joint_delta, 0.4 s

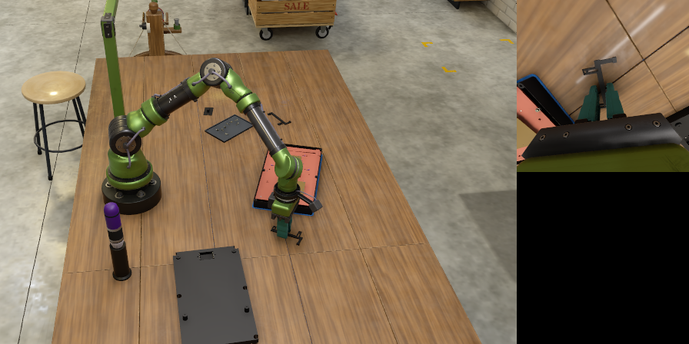R joints -5 51 -46 93 26 64 136, 417 -208 772, 0 0 -100, -50 -87 0, 16. Camera 143 -1389 1902, 13 78 -61, 99 -14 3

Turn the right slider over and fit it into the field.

R500501500498499501502489
